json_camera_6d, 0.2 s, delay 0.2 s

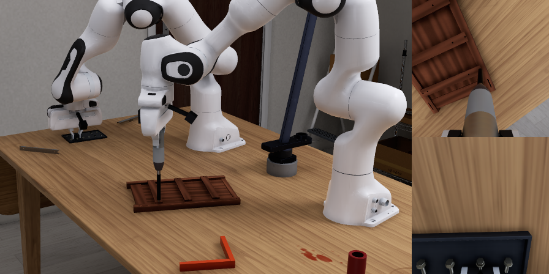R -488 -6 2462, -2 95 30, -88 13 -46, 2. L -131 4 1809, 0 96 30, -19 29 -94, 32. Camera 774, 2 -95 -31
{"right": {"position": [-0.488, -0.006, 2.462], "rotation": [0.474, 0.275, -0.837, -0.881, 0.130, -0.456], "gripper": 0.002}, "left": {"position": [-0.131, 0.004, 1.809], "rotation": [0.982, 0.058, -0.179, -0.188, 0.290, -0.938], "gripper": 0.032}}

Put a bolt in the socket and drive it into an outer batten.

{"right": {"position": [-0.487, -0.005, 2.462], "rotation": [0.474, 0.274, -0.837, -0.881, 0.130, -0.456], "gripper": 0.000}, "left": {"position": [-0.131, 0.002, 1.808], "rotation": [0.982, 0.059, -0.178, -0.188, 0.290, -0.939], "gripper": 0.000}}
